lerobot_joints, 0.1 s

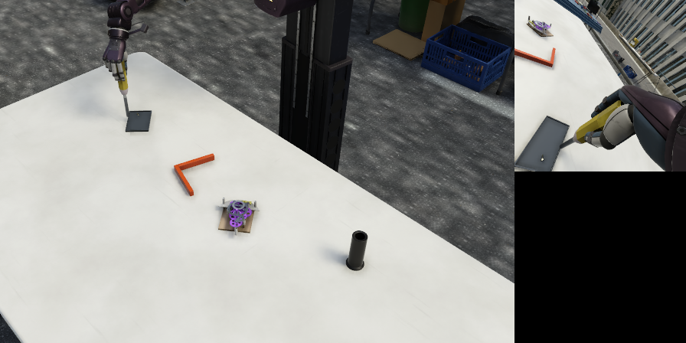R joints 46 52 -57 87 82 -45 -24, 539 -205 183, 4 8 -100, 71 70 9, 22, tips 13 14 104, 20 47 105, 6 49 105, -8 36 47, -18 35 43. Torso joints 772. Base. Camera 1107 1311 1164, -44 -60 -66, -81 59 1
{"j1.pos": 46.0, "j2.pos": 52.4, "j3.pos": -57.2, "j4.pos": 86.7, "j5.pos": 82.2, "j6.pos": -45.4, "j7.pos": -24.3, "grip.pos": 27, "thumb_x.pos": 13.3, "thumb_y.pos": 13.7, "thumb_z.pos": 104.3, "index_x.pos": 19.9, "index_y.pos": 46.6, "index_z.pos": 105.1, "middle_x.pos": 5.6, "middle_y.pos": 49.1, "middle_z.pos": 105.4, "ring_x.pos": -8.4, "ring_y.pos": 36.4, "ring_z.pos": 47.4, "little_x.pos": -18.1, "little_y.pos": 35.0, "little_z.pos": 42.7, "t1.pos": 772.0, "forward.pos": 0.0, "left.pos": 0.0, "turn_left.pos": 0.0}

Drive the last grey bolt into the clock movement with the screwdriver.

{"j1.pos": 44.7, "j2.pos": 55.9, "j3.pos": -57.9, "j4.pos": 90.1, "j5.pos": 83.4, "j6.pos": -44.1, "j7.pos": -23.7, "grip.pos": 8, "thumb_x.pos": 12.5, "thumb_y.pos": 25.5, "thumb_z.pos": 102.3, "index_x.pos": 19.2, "index_y.pos": 42.7, "index_z.pos": 104.3, "middle_x.pos": 4.6, "middle_y.pos": 40.2, "middle_z.pos": 100.8, "ring_x.pos": -8.4, "ring_y.pos": 36.6, "ring_z.pos": 47.0, "little_x.pos": -17.8, "little_y.pos": 34.5, "little_z.pos": 43.0, "t1.pos": 771.7, "forward.pos": 0.0, "left.pos": 0.2, "turn_left.pos": 0.0}
